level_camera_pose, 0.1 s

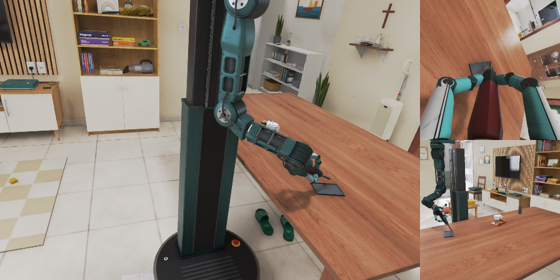R 438 522 865, 76 50 41, 62 -38 -69, 25, tips 0 -22 149, 17 10 149, -18 10 149. Base. Camera 627, 3 44 90, 100 -8 0
R610630466576550541562462431025t500500500i500500500m500500500 B500500500

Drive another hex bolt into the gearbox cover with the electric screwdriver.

R610636461574546549567457439010t499529482i484475484m522475481
